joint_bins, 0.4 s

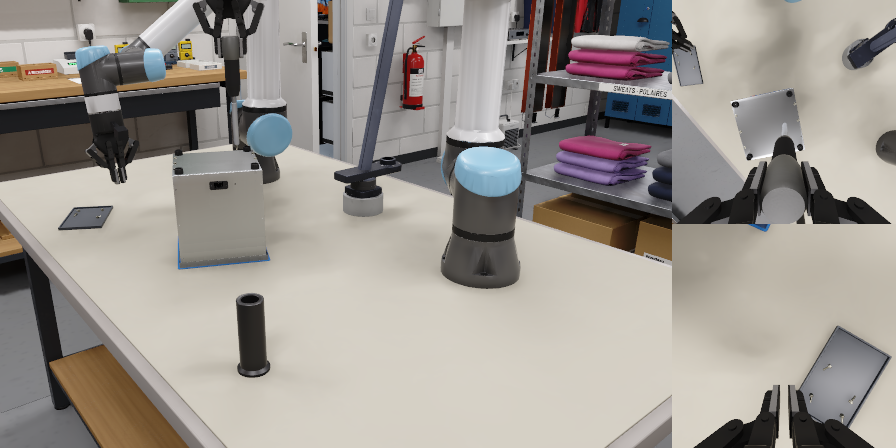R joints -16 -1 129 123 82 73, 473 -365 860, -4 16 -99, 100 2 -3, 8. L joints 39 -1 81 81 90 93, 350 12 1178, 1 0 -100, -80 60 -1, 34. Camera 964 1124 1275, -58 -74 -35, -79 62 0

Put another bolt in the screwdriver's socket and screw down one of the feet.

161 169 117 166 207 164 27 109 103 155 130 128 109 72
